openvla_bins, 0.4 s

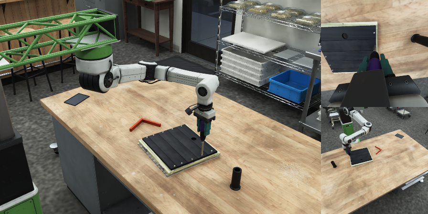R 204 113 1623, 1 87 49, 63 37 -68, 35. Base. Camera 1077, -1 -87 -49

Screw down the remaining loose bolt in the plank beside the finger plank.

127 129 126 128 128 128 0 128 128 128
